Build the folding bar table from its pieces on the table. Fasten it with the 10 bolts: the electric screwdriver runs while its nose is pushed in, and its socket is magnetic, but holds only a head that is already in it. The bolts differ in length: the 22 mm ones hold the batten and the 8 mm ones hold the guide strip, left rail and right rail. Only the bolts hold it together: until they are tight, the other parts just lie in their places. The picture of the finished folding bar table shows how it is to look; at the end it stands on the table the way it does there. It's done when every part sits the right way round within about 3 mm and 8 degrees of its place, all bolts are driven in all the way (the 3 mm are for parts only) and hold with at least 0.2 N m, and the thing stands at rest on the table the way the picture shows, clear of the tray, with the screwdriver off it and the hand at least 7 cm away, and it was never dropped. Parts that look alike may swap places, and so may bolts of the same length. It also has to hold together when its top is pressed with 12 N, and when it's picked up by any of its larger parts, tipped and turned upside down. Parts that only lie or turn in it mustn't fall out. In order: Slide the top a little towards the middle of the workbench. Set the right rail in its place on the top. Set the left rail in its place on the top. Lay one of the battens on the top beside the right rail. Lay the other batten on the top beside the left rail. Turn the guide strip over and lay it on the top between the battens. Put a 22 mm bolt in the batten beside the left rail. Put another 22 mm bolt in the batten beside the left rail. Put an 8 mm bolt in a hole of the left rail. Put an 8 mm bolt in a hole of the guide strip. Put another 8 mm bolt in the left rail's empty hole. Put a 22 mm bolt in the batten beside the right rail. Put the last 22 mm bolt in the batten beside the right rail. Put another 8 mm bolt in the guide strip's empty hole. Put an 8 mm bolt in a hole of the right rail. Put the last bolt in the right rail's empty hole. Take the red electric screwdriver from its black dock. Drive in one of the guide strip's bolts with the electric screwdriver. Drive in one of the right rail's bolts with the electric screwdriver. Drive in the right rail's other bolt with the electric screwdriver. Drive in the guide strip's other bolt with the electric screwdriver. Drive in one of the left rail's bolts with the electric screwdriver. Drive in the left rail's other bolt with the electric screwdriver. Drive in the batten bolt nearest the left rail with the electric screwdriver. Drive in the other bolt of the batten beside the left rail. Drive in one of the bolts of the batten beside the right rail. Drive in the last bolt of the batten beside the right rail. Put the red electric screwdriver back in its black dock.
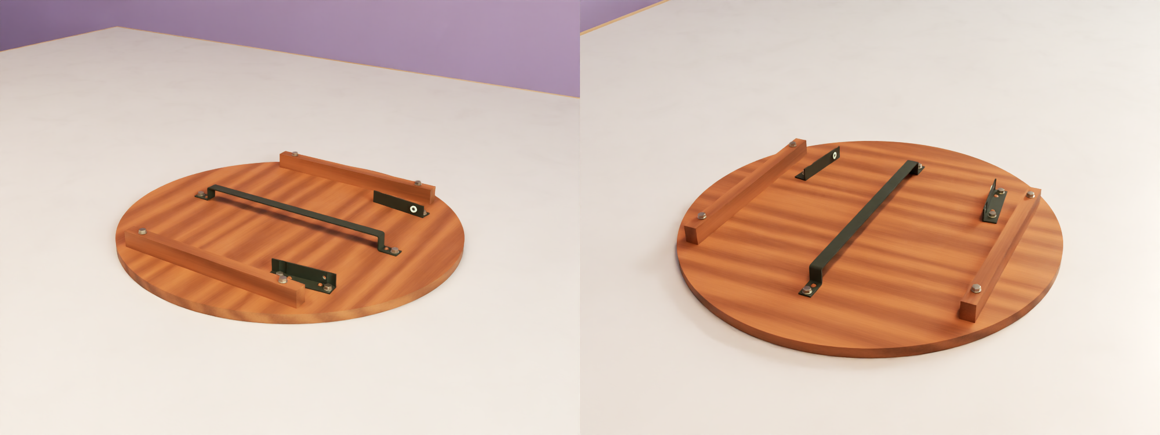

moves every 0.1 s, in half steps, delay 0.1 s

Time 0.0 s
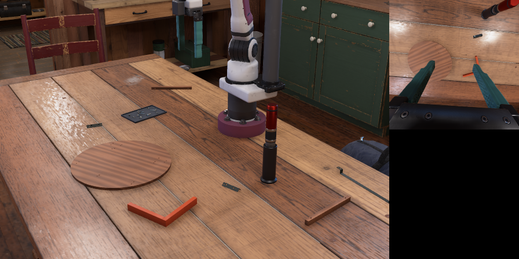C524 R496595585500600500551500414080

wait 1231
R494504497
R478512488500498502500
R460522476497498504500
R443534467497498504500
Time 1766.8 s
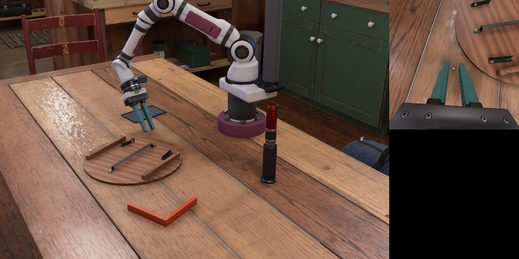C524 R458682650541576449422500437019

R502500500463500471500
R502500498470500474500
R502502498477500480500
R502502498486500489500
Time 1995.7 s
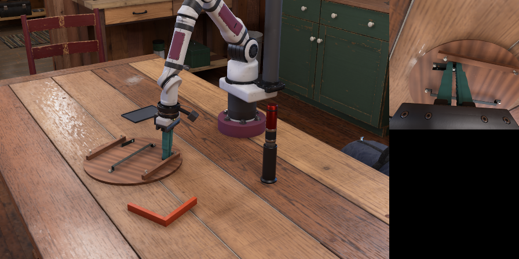C524 R476683600492600504454500411006

R500504500
hold
R500502500
hold
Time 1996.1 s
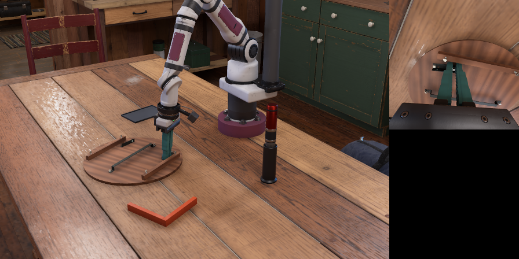C524 R476684600492600504454500411006

R500504500
hold
R500500500
hold
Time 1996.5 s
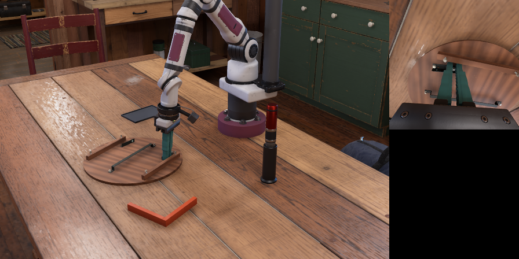C524 R476684600492600504454500411006

hold
hold
hold
hold
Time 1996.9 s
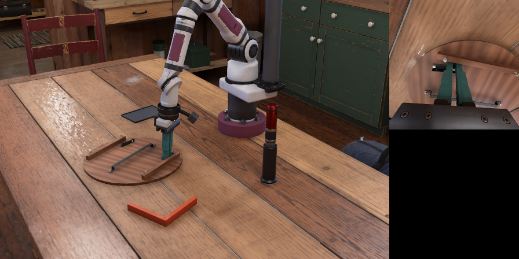C524 R476684600492600504454500411006

hold
hold
hold
hold
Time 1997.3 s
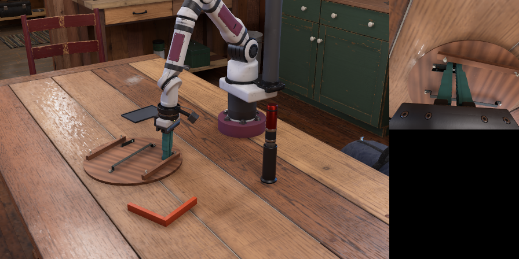C524 R476684600492600504454500411006

hold
hold
hold
hold
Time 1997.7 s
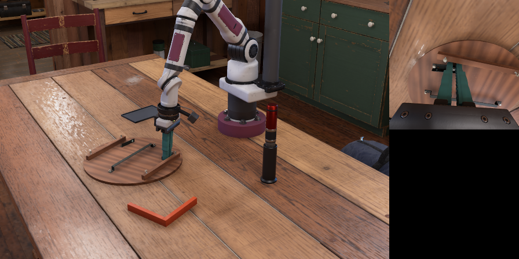C524 R476684600492600504454500411006

hold
hold
hold
hold
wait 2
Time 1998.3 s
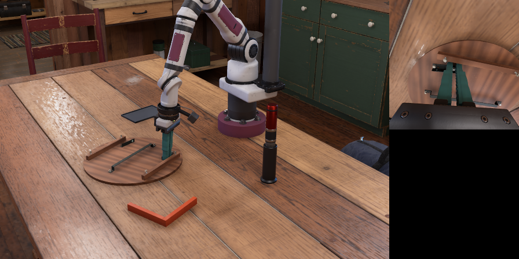C524 R476684600492600504454500411006

hold
hold
hold
hold
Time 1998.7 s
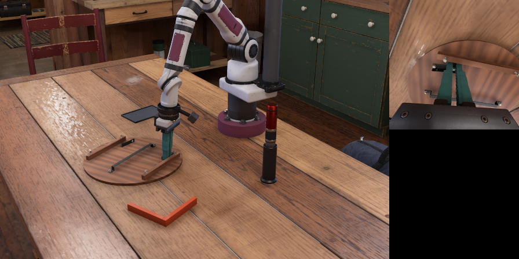C524 R476684600492600504454500411006

hold
hold
hold
hold
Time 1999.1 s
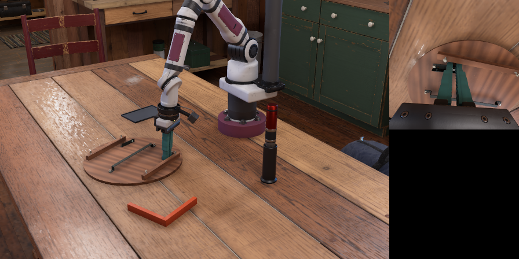C524 R476684600492600504454500411006

hold
hold
hold
hold
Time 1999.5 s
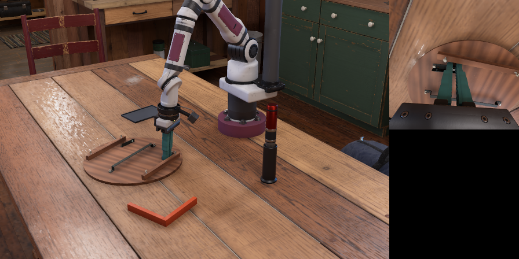C524 R476684600492600504454500411006

hold
hold
hold
hold
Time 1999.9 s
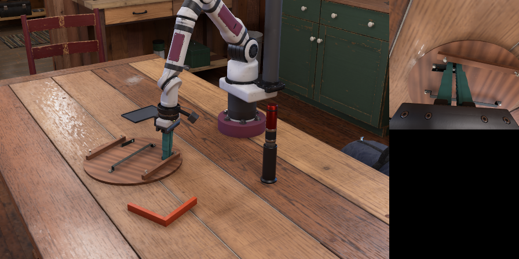C524 R476684600492600504454500411006

R500502500
hold
R500504498
hold
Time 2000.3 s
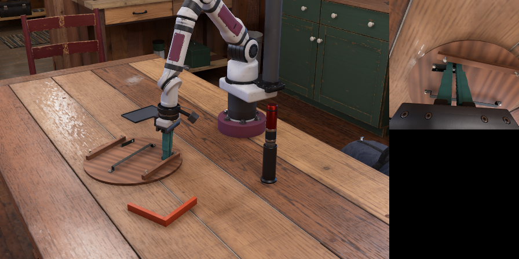C524 R476684600492600504454500411006

hold
hold
hold
hold
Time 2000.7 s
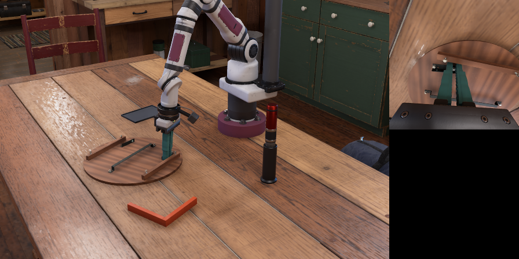C524 R476685600492600504454500411006

hold
hold
hold
hold
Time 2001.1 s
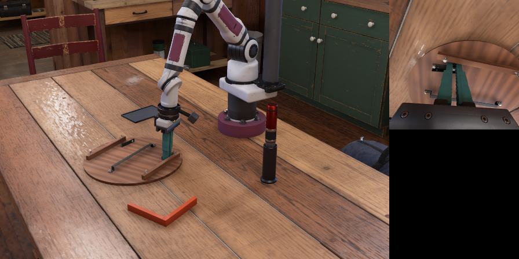C524 R476685600492600504454500411006

hold
hold
hold
hold
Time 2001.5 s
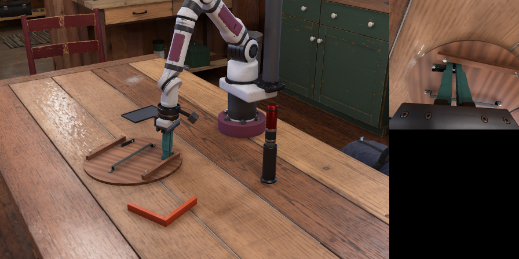C524 R476685600492600504454500411006

hold
hold
hold
hold
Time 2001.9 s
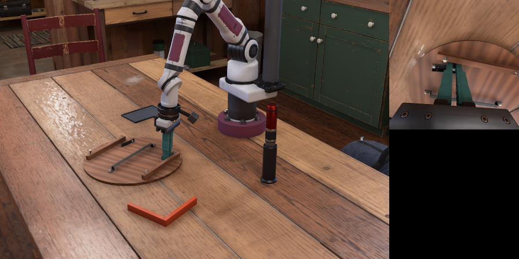C524 R476685600492600504454500411006

hold
hold
hold
hold
